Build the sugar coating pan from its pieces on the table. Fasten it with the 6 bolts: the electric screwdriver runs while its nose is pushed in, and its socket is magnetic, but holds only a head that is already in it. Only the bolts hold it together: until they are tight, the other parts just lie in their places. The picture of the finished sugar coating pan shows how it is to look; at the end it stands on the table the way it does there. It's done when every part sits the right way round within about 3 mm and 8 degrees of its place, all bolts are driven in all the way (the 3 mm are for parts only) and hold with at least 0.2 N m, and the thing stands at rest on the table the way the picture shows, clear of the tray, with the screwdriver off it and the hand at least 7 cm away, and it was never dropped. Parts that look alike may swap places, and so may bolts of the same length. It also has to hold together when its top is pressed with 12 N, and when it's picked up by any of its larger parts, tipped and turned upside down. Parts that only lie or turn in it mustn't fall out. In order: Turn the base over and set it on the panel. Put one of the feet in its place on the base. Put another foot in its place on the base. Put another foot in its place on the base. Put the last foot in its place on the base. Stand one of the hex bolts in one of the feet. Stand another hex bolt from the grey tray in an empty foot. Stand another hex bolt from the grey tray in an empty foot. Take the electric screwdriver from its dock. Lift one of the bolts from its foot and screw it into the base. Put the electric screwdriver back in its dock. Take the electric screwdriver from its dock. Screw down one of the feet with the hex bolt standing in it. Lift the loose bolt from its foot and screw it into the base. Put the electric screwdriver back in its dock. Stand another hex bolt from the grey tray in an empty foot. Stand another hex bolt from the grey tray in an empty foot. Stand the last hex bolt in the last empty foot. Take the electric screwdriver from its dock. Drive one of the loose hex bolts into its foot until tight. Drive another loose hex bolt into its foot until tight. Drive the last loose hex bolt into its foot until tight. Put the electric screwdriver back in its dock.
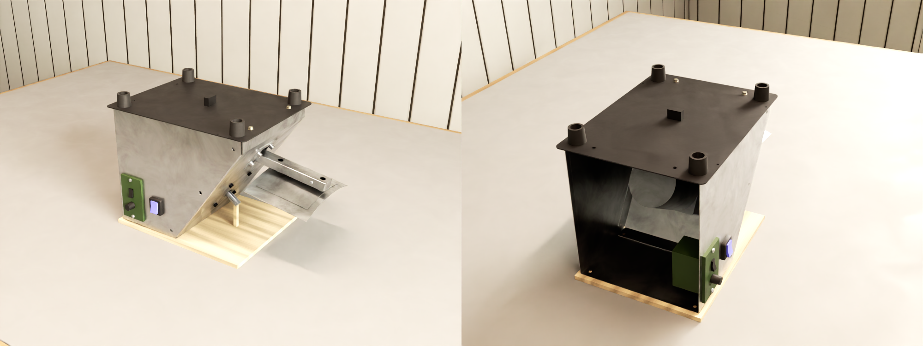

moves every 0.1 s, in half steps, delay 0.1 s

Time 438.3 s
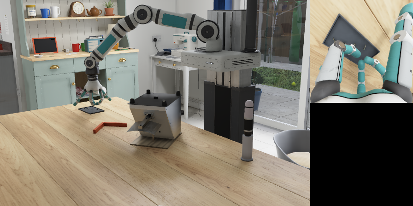C515 R408635773500600500542500409015t500484632i609464632m509512633r491513633l392465634e486507759

R499496504502572501500
R499498504502572501500
R499498504500572500500
R499496504500572500500
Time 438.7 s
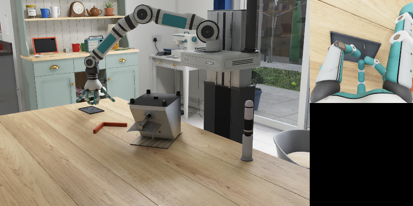C515 R408634774500600501491501400015t500484632i609464632m509512633r491513633l392465634e486507760

R499496504500572500500
R501498506500572500500
R501498506500572500500
R501498503500572500500
